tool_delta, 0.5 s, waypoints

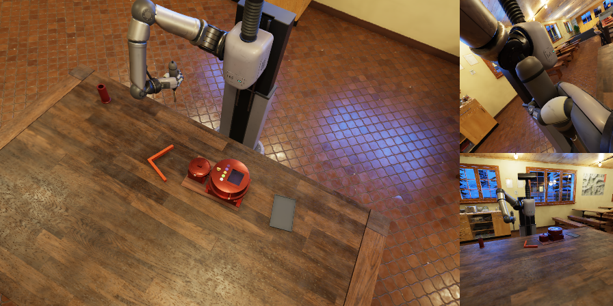R -142 933 971, 24 18 95, 97 2 -25, 0, tips 14 40 101, 17 47 104, 3 48 104, -10 45 101. Base. Camera 1168, 9 85 52, 100 -10 0

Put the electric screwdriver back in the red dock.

R514342512569499487500t506505498i499492497m500499500r500500500 B500500500
